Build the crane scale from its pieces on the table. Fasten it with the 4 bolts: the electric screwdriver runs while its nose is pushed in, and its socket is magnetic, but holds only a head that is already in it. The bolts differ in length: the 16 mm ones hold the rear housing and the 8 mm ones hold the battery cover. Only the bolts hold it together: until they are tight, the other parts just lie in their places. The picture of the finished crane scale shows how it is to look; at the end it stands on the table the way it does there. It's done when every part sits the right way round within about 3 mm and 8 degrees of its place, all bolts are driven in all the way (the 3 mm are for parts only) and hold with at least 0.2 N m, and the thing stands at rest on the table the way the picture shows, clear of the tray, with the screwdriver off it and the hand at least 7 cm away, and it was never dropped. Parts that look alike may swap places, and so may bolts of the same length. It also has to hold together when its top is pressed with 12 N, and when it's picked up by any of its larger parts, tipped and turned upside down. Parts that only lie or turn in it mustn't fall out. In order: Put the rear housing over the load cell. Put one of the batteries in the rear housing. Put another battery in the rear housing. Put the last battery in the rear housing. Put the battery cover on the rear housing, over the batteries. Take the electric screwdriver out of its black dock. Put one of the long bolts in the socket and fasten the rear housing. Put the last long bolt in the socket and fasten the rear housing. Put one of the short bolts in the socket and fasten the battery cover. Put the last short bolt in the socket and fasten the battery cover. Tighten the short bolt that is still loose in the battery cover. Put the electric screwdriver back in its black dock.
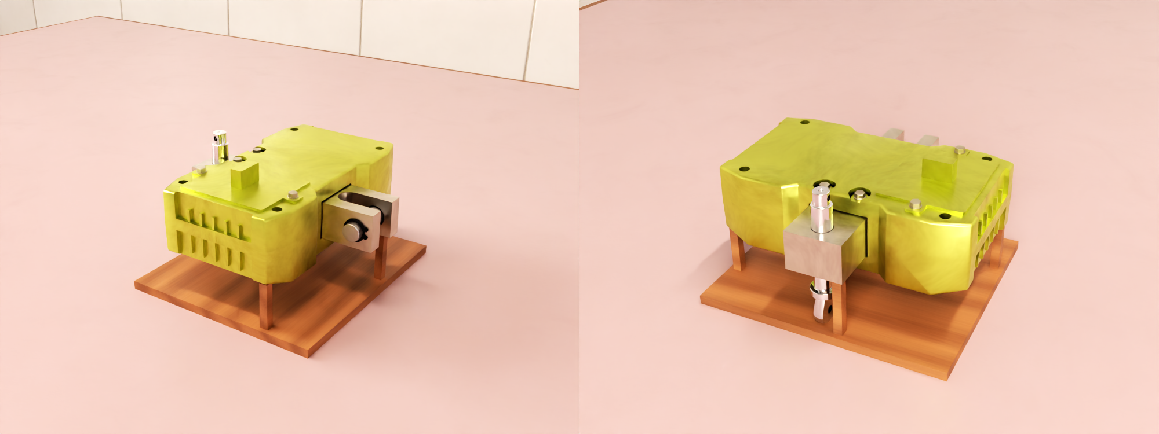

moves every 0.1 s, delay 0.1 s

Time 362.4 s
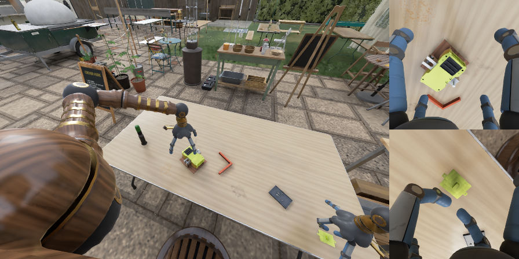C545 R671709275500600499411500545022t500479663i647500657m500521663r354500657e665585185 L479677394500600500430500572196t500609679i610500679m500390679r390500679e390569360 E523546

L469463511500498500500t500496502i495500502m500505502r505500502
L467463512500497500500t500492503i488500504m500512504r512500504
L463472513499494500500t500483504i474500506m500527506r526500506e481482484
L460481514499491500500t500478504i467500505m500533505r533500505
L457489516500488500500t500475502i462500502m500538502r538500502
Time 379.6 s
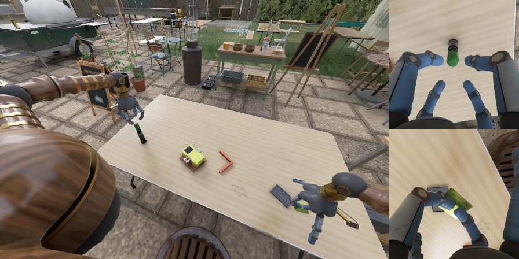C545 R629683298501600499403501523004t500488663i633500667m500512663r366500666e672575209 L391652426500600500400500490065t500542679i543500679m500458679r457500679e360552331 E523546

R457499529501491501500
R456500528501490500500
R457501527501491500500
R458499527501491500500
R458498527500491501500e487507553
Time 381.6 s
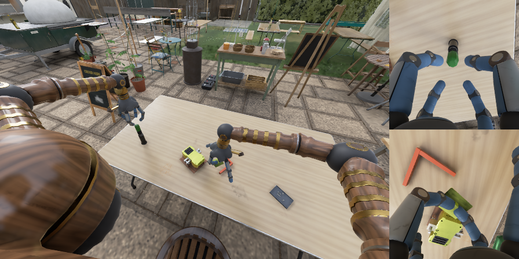C545 R534685360500600499411500454004t500488663i633500667m500512663r366500666e623592308 L392654425500600500400500490065t500542679i543500679m500458679r457500679e360553330 E523546

R459500527501491500500
R459499527501491500500
R459498527502491501500e452499520
R459497526502491501500
R458498525502491500500
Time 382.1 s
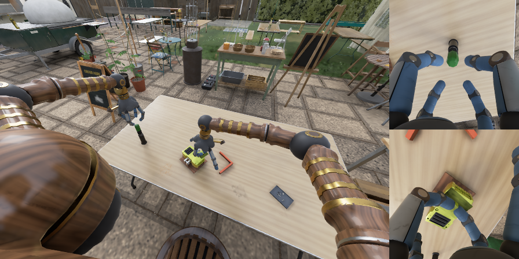C545 R510685376500600499420499440004t500489663i633500667m500512663r366500666e598591320 L392654425500600500400500490065t500542679i543500679m500458679r457500679e360553330 E523546

R461505524501492500500
R466512522501494501500e450506508
R476516516502497501500
R486516510
R495511504
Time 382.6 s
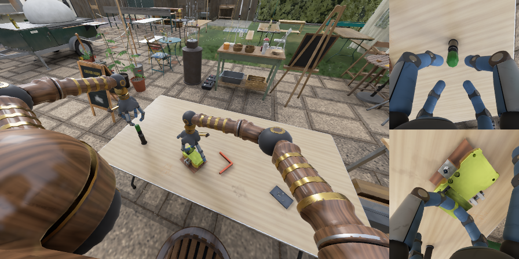C545 R491690388500600499429499430004t500489663i633500667m500512663r366500666e573594326 L392655425500600500400500490065t500542679i543500679m500458679r457500679e361553330 E523546

R500504501
hold
hold
hold
hold
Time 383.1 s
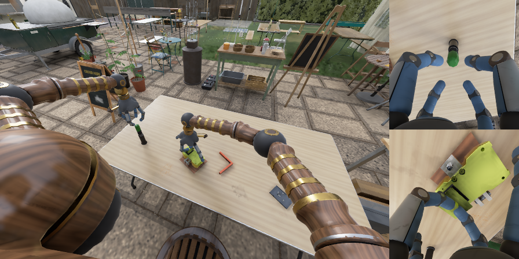C545 R489693390499600500429500430004t500489663i633500667m500512663r366500666e570595325 L392655425500600500400500490065t500542679i543500679m500458679r457500679e361553330 E523546

hold
hold
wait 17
R500503498
R500508498
R500509498
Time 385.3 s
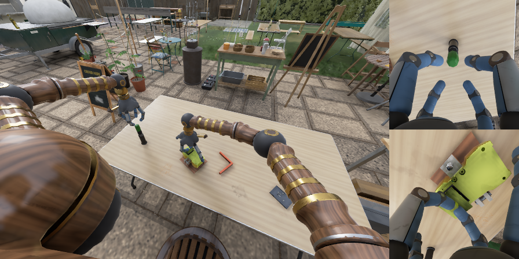C545 R489694389499600501429500430004t500489663i633500667m500512663r366500666e570596325 L392655425500600500400500490065t500542679i543500679m500458679r457500679e361553330 E523546

R501508499
R501505499
R501502499
R501501498
R501501498
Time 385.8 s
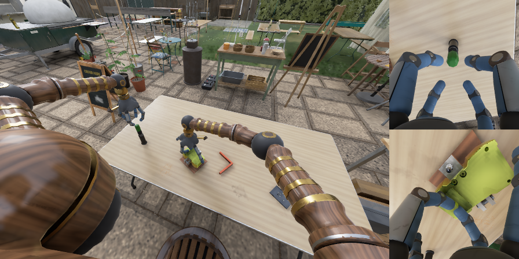C545 R489698390499600501429500430004t500489663i633500667m500512663r366500666e569598325 L392655425500600500400500490065t500542679i543500679m500458679r457500679e361553330 E523546

R501501499
R501501499
R500501498
hold
hold
